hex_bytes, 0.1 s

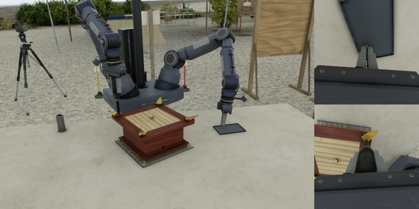R -204 381 1164, 0 100 0, -72 0 70, 31. L 336 625 1272, -11 99 -3, -12 -4 -99, 2. Base. Camera 659, -1 37 93, 100 3 0

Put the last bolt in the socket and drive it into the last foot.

800800800800800800CE180D7FE7F07E279C60AFBC800800800
